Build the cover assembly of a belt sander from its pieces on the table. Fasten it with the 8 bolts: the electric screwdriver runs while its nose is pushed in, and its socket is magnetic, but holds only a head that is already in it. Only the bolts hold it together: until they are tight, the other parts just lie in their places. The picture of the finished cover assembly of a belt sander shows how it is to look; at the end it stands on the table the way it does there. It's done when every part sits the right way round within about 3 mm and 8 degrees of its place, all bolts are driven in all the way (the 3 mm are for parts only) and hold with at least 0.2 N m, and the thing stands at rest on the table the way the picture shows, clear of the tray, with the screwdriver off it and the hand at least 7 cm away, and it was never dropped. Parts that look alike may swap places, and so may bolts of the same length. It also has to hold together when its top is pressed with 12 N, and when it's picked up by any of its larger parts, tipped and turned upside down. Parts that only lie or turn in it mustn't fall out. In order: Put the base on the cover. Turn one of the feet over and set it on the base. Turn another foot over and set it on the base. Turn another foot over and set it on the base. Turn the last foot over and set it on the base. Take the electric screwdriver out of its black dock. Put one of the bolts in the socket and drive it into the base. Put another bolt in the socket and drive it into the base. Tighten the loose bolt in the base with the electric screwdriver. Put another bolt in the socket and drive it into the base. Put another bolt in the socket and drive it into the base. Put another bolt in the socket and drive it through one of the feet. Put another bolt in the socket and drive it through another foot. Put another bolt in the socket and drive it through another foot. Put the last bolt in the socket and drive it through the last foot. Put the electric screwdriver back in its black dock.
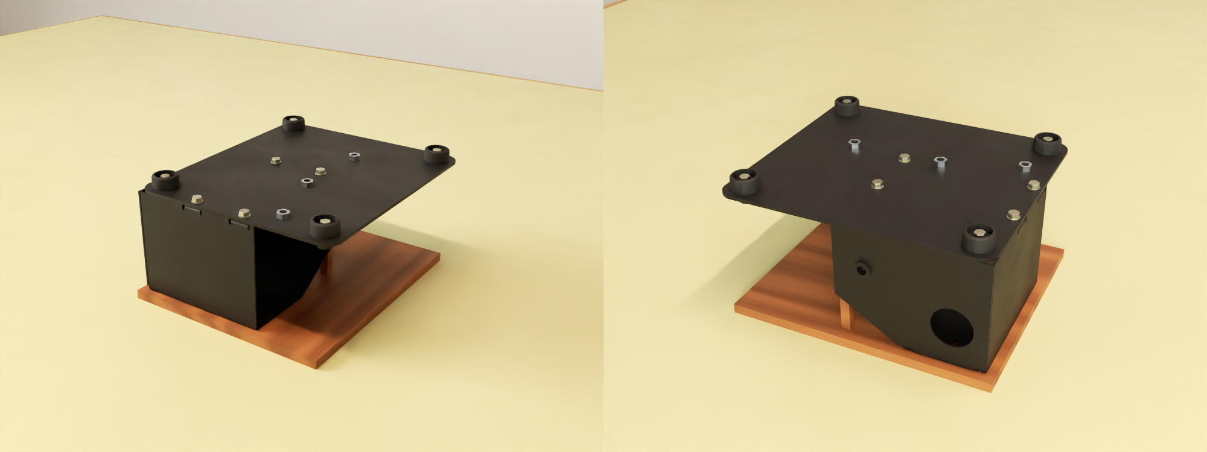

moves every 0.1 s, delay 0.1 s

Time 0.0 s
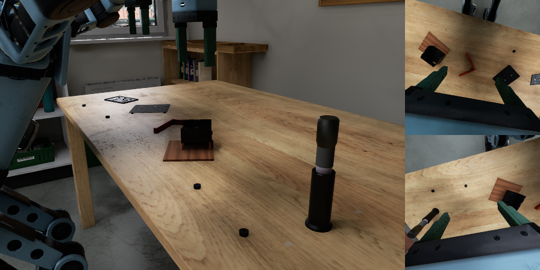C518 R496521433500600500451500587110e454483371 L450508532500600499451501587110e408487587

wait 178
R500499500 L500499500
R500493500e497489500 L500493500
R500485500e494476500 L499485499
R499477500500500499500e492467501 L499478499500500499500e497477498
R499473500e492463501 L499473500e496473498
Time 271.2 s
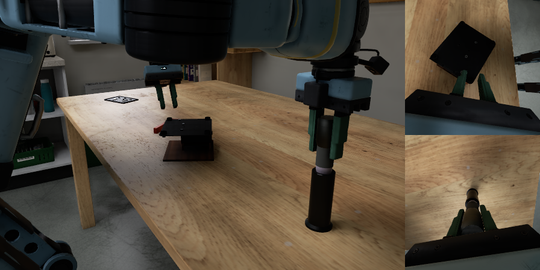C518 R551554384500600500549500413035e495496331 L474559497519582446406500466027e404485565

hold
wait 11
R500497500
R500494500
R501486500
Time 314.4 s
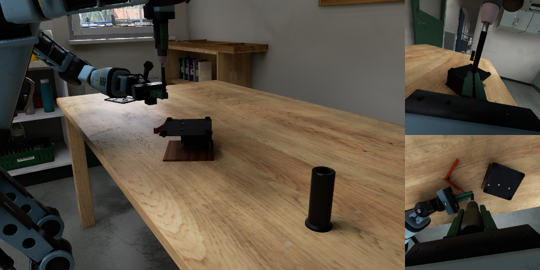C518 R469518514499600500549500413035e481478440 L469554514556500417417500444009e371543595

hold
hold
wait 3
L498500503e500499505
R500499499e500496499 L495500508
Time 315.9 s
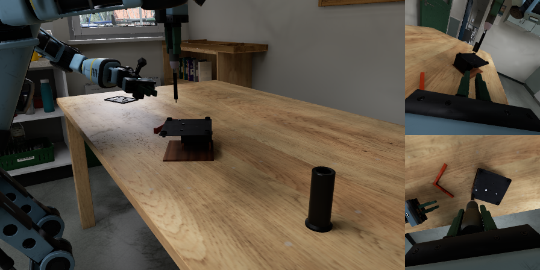C518 R482522497500600500549500413035e480482418 L454557541556517419422477441014e354525616

R526513466 L480509547502494526500
R522513473 L480509546502493525500
R515513481 L479509546502492525500
R509511489e497502490 L479509547503491525500
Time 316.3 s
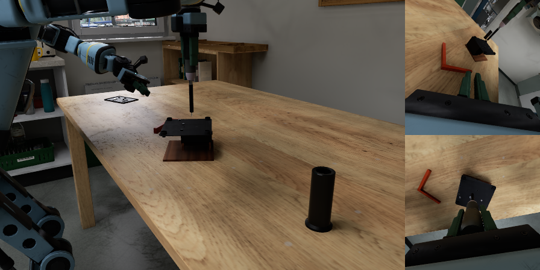C518 R493528483499600500549500413035e477486407 L445561561553540425443452434010e348507624

R504508495 L478509547503490525500
R501504498 L478510547503489524500
R500502500 L478510547504488523500e491474503
R500500500 L478509548504487523500
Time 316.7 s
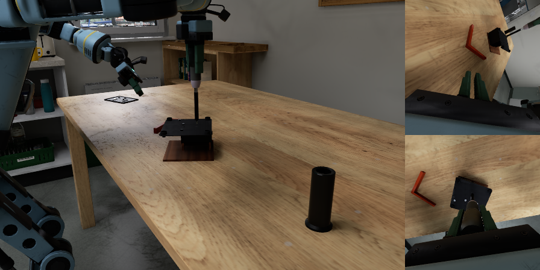C518 R495532480500600500549500413035e477486406 L436565582545561435475439425010e343495626

L478508548505485522500
L477510547506484521500
L477509548506484520500
L478509548506483520500e495494500
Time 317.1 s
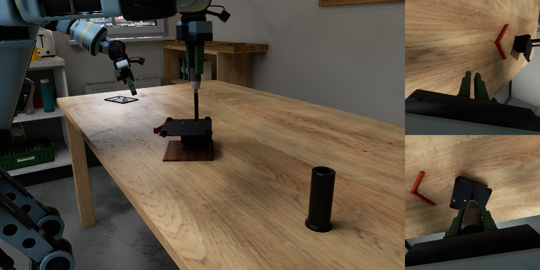C518 R495532480500600500549500413035e477486406 L426569603536579450513443419010e339488626

L478508548507482519500
L478508548508482518500e495499500
L478507547509481517500
L477508547509480516500
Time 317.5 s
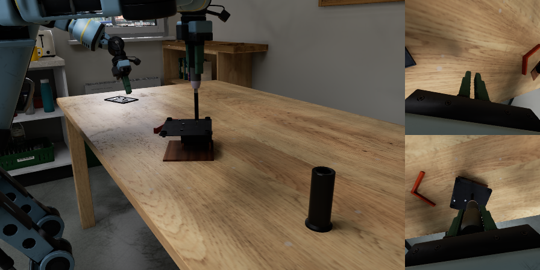C518 R495532480500600500549500413035e477486406 L416573624523592467549460423010e337487627

L478506548510480514500e499503500
L478507548511481513500
L479508546511481512500
L481509542510482510500
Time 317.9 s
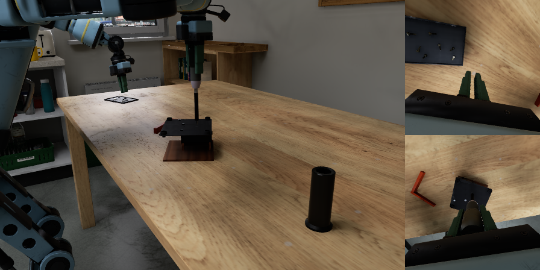C518 R495532480500600500549500413035e477486406 L406575646510599487577484438010e337487626

L485511533508486508500e507507500
L489514523506490506500
L494516513504494503500
L498514505
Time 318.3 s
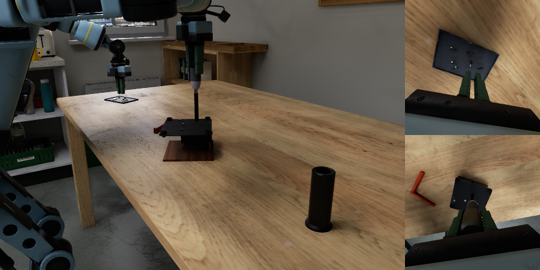C518 R495532480500600500549500413035e477486406 L400581659500600498588499453010e340491626

L499512501
L500507500
hold
hold
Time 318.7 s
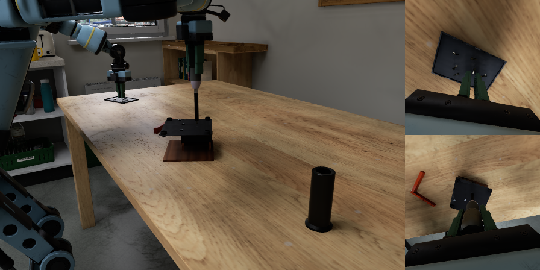C518 R495532480500600500549500413035e477486406 L399585659500600499589499454010e342492626

L500500500
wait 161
L500501500
L500503499
R499500500 L501505497
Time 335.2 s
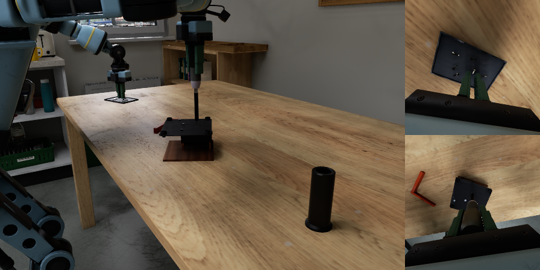C518 R495532480500600500549500413035e477486406 L400586659500600499589499454010e342492626

R498501499 L500506497
R499502499 L500506499
R499502500 L500505500
R500501500 L500503500501500500490
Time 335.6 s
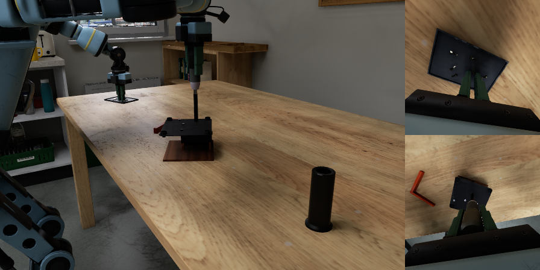C518 R494533480500600500549500413035e477487406 L400588658500600499589499454010e343493626

R500501500 L500502500
R500501501
R500501501
R500501501
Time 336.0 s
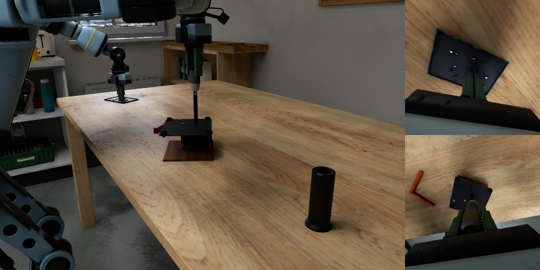C518 R494533480500600500549500413035e477487406 L400588658500600500589500454002e342493626

R500502500
R500503500
hold
hold
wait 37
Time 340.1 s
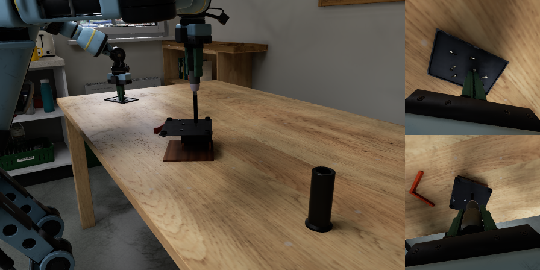C518 R494534480500600500549500413035e477487406 L400588658500600500589500454002e343493626

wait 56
R501502500
R501500500
R502500500
hold
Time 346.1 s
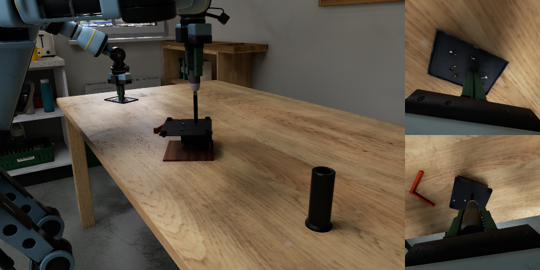C518 R494534480499600500549500413035e477487406 L400588658500600500589500454002e342493626

R501500502
R500499503
R498499502
R497499500
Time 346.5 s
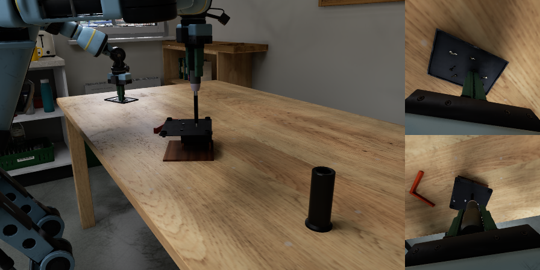C518 R494534481500600499549500413035e477487406 L400588658500600500589500454002e342493626

R499499498
R501499497
R502500498
R503500500
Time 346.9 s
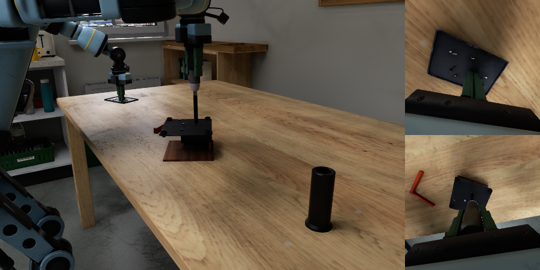C518 R494533480500600500549500413035e477487405 L400588658500600500589500454002e342493626

R502500502
R500500504
R498500503
R497500501
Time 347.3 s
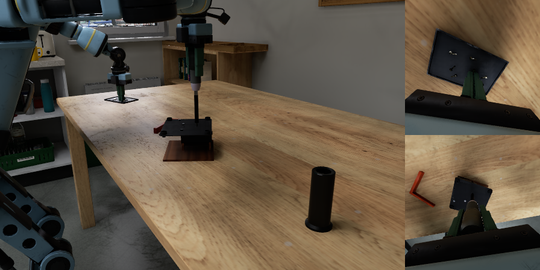C518 R494533481500600500549500413035e477487406 L400588658500600500589500454002e343493626

R498500499
R500500498
R501500499
R501501500
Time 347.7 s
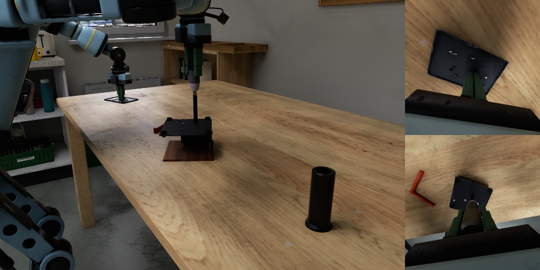C518 R494533480500600500549500413035e477487406 L400588658500600500589500454002e343493626

R501502500
R501503500
hold
hold
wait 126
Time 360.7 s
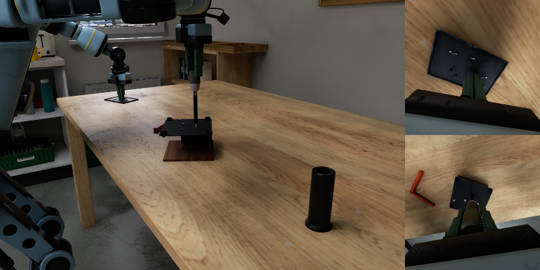C518 R494534480499600500549500413035e477487406 L400588658500600500589500454002e343493626

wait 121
R500502500 L500499500
R500500500 L500495500
L502489497499501500500
L505484492498503499500
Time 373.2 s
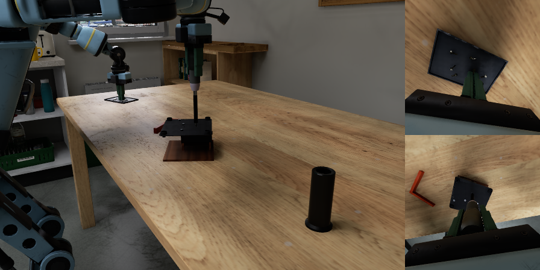C518 R494533480499600500549500413035e477487406 L400586658500600500588500453002e341492626

L510484483497506497500
L515486474495510496500
L521490464493513494500
L525493457492515493500
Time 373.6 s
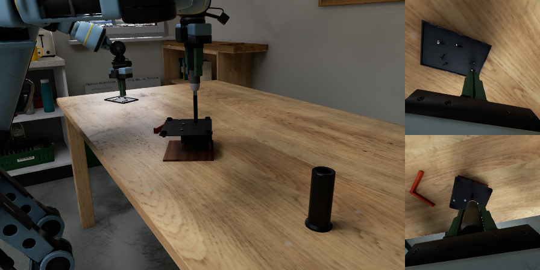C518 R494533480500600500549500413035e477487406 L406579647506600492581491442002e339490626

L527495453492517492500
L528495452492518490500
L528495452492517490500e508502499
L528495453492516489500
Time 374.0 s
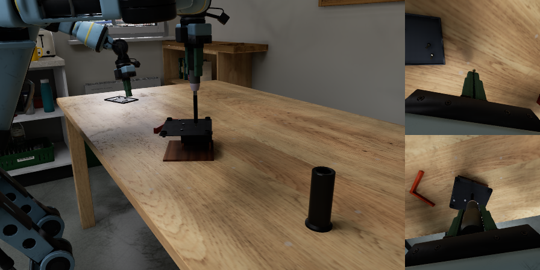C518 R494533480500600500549500413035e477487406 L418577626516596478561473425002e342491626

L527496453493516489500
L526496452494516488500
L527494453494516487500e513505499
L527494453494516487500
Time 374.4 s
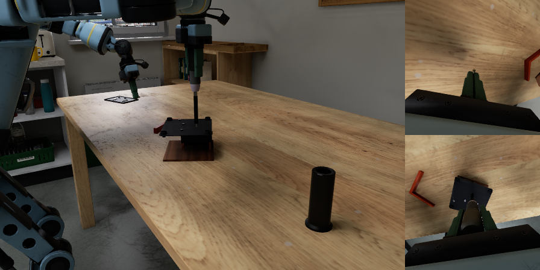C518 R494534480500600500549500413035e477487406 L430575605525590464535457417002e347494626

L527495453495515486500
L527494452496514485500
L526494452496514485500
L526494453496514485500
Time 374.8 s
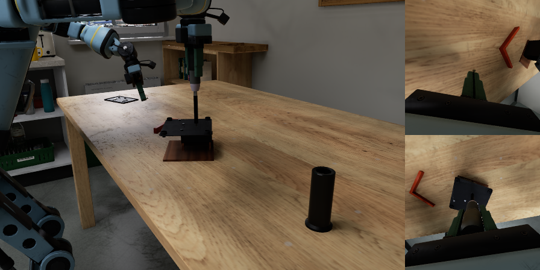C518 R494534480500600500549500413035e477487405 L442572584534581452505447415002e354498624

L527495454496513484500e521513493
L527494454497513484500
L527493454497512483500
L528494453497512483500
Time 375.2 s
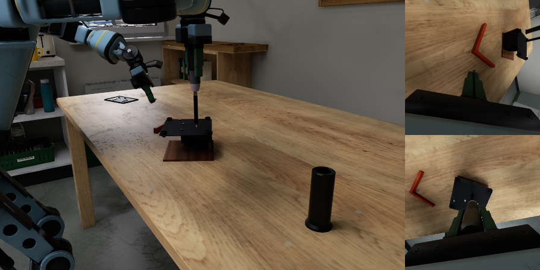C518 R494534480500600500549500413035e477487406 L454570564541569440475446420002e363505620

L527494453498511483500
L526493454498510482500
L526494454498510481500
L526494454499509481500
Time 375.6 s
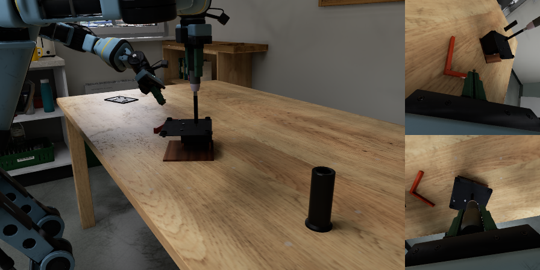C518 R494534480500600500549500413035e477487406 L466567543547555431448454428002e373515613

L527494454499508481500
L527494454499508481500
L526494454499507480500
L525493454500506480500
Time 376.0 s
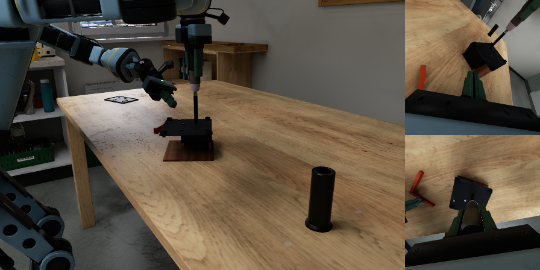C518 R494534480500600500549500413035e477487406 L478564523552539424428471437002e383528600

L525494455500505480500
L526494456500505481500
L523498460500503484500
L520502465500502487500
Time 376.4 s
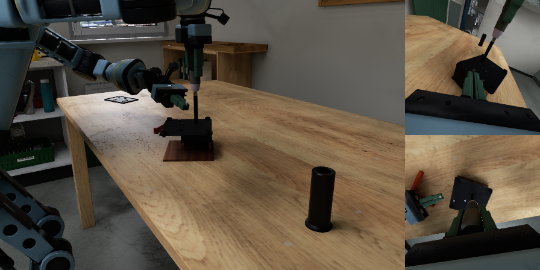C518 R494534480500600500549500413035e477487406 L489562503555524420419492442002e390539581

L516508474500501491500
L511512482500501496500
L507512489
L504509494500500499500
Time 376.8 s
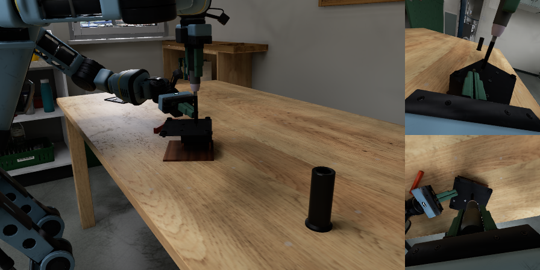C518 R494534480500600500549500413035e477487406 L494566494555519419417499444002e393544568

L502506498
L500504499
L500504500
hold
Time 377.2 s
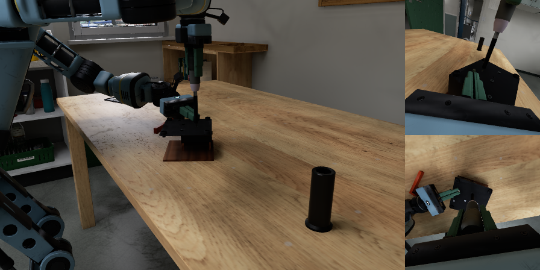C518 R494534480500600500549500413035e477487406 L495567494555518419417500444002e393545566

hold
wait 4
R500499500500500501500
hold
hold
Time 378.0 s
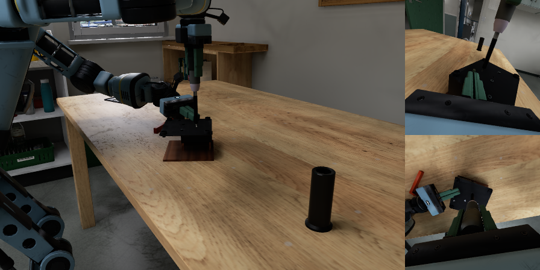C518 R494534480500600500549500413035e477487406 L495567494555518419417500444002e393545566

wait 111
R500500500
R500501500
R500502500
hold
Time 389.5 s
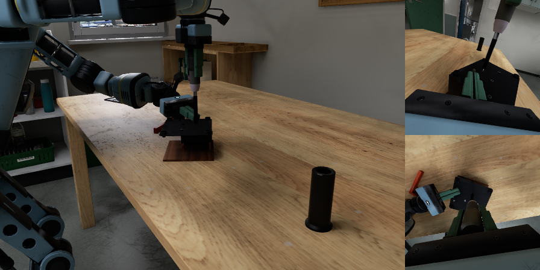C518 R494534480500600500549500413035e477488406 L495567494555518419417500444002e393545566

hold
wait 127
L500503500
L500502500
R500499499 L500501501
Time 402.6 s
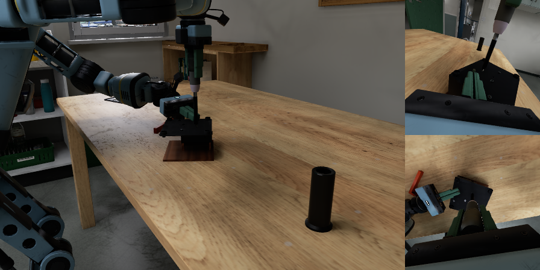C518 R494534480500600500549500413035e477488406 L495567494555518419417500444002e393545566

R499499499 L499500501
R499501499
R500502500 L500500500
R500502500
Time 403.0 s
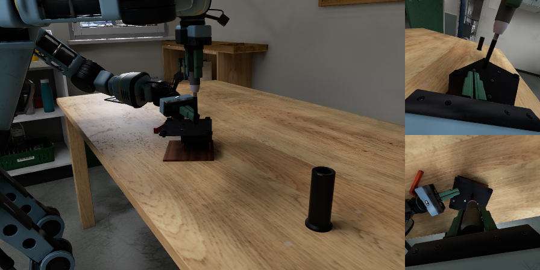C518 R494535480500600500549500413035e477488405 L494567494555518419417500444002e393545566

hold
R499501500
hold
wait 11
R500499499
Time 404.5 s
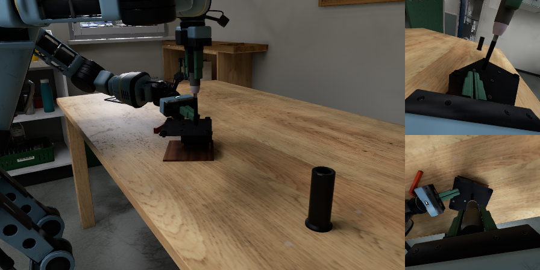C518 R494535480500600500549500413035e477488405 L495567494555519419417500444002e393544566

R501500499
R501500499
R501500500
R500500502
